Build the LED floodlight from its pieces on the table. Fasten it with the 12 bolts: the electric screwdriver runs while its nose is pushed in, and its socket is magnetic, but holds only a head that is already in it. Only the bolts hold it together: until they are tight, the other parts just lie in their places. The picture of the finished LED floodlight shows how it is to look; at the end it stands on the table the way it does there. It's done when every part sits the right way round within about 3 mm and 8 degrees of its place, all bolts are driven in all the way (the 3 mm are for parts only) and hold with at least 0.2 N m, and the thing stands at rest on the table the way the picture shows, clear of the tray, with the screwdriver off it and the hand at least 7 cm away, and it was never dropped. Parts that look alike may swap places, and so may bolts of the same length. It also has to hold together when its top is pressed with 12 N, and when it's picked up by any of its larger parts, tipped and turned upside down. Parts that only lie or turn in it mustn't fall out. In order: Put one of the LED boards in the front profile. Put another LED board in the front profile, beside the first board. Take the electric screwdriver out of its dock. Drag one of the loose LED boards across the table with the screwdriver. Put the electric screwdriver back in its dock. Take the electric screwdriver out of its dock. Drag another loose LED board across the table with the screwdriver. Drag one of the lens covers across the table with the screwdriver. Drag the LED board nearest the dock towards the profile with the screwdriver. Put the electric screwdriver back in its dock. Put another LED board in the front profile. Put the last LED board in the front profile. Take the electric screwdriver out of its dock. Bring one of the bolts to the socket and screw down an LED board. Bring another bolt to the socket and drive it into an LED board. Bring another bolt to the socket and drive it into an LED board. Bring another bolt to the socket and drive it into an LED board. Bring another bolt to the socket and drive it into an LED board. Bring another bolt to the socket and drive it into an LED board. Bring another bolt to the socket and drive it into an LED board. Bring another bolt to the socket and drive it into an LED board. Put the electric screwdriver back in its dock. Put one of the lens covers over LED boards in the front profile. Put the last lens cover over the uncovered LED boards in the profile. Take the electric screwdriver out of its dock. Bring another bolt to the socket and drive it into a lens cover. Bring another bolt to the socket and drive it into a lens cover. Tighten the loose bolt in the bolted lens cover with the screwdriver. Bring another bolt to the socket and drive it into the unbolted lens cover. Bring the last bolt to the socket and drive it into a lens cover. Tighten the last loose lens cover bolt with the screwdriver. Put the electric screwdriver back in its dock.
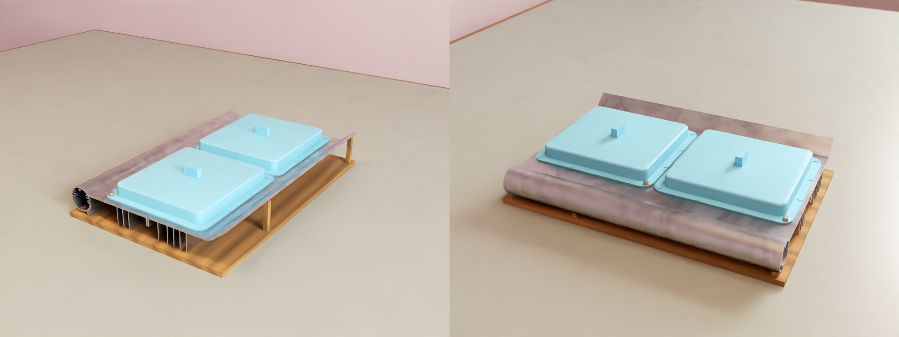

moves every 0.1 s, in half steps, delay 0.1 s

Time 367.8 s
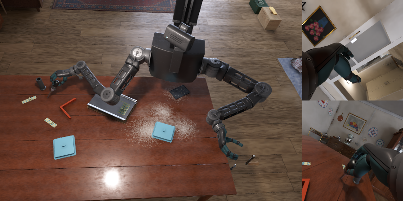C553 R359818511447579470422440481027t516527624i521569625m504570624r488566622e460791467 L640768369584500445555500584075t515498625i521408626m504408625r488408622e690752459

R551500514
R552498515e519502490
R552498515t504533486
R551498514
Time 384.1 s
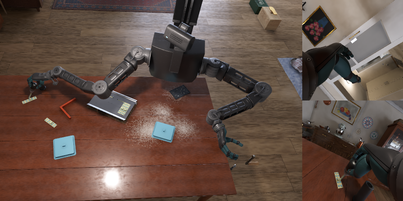C553 R323816500448584484415447498027t515527624i521568625m504570624r488566622e448781472 L640768369584500445555500584075t515498625i521408626m504408625r488408622e690751459

R518496474
R518498474
R515496478
R510488485
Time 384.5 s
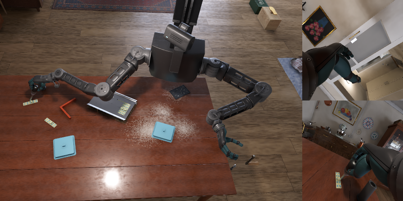C553 R327816494448584484415447498027t515527624i521568625m504570624r488566622e452780467 L640768369584500445555500584075t515498625i521408626m504408625r488408622e690751459

R503476494
R497470504
R495470507
R496482505
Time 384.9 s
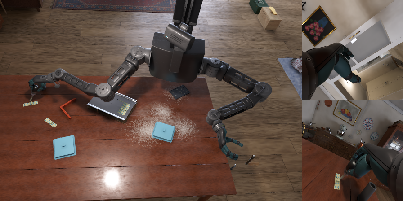C553 R328811493448584484415447498027t515527624i521568625m504570624r488566622e453778465 L640768369584500445555500584075t515498625i521408626m504408625r488408622e690751459

R498492501
hold
hold
hold
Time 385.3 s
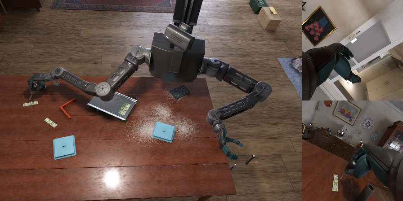C553 R328810493448584484415447498027t515527624i521568625m504570624r488566622e453777465 L640768369584500445555500584075t515498625i521408626m504408625r488408622e690751459

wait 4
Rt505533487
hold
hold
Rt503534486
